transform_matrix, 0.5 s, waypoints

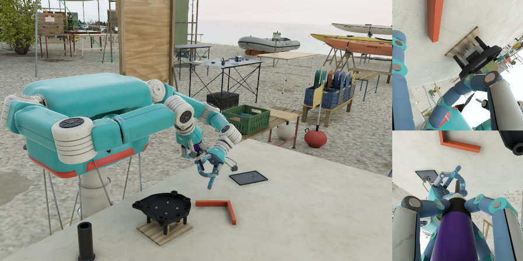R 421 103 258, -15 61 -78, -99 -9 13, 28, tips 0 -22 120, 20 0 119, 0 19 119, -21 0 120. L 390 204 112, 0 -82 -57, 100 0 0, 0, tips 0 4 110, 82 0 119, 0 -4 110, -86 0 117. Base. Camera 1049 -732 675, -57 76 -32, 79 61 5
right matrix: -0.012 -0.988 -0.154 0.421 -0.787 -0.086 0.611 0.103 -0.617 0.128 -0.777 0.258; gripper: 0.028; thumb: 0.000 -0.022 0.120; index: 0.020 0.000 0.119; middle: 0.000 0.019 0.119; ring: -0.021 0.000 0.120
left matrix: -0.004 1.000 -0.001 0.390 0.569 0.002 -0.823 0.204 -0.823 -0.004 -0.569 0.112; gripper: 0.000; thumb: 0.000 0.004 0.110; index: 0.082 0.000 0.119; middle: 0.000 -0.004 0.110; ring: -0.086 0.000 0.117
base: 0.000 0.000 0.000

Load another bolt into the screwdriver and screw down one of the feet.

right matrix: -0.078 -0.990 -0.117 0.416 -0.832 0.000 0.555 0.099 -0.549 0.141 -0.824 0.261; gripper: 0.013; thumb: 0.000 0.002 0.106; index: -0.014 -0.001 0.092; middle: -0.003 -0.013 0.096; ring: 0.014 -0.001 0.093
left matrix: 0.018 1.000 -0.007 0.390 0.573 -0.016 -0.819 0.220 -0.819 0.011 -0.574 0.119; thumb: 0.000 0.007 0.110; index: 0.092 0.000 0.112; middle: 0.000 -0.006 0.110; ring: -0.092 0.000 0.112
